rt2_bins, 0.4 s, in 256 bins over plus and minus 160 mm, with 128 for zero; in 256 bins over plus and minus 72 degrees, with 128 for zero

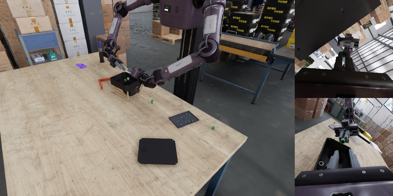R 415 -160 924, 0 97 -24, 78 14 61, 28. L 400 -85 929, 0 -100 0, 77 0 64, 7. Base. Camera 958 787 1394, -52 -65 -55, -78 63 1

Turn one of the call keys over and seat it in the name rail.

0 119 131 132 149 95 129 191 129 128 128 128 128 128 254 128 128 128
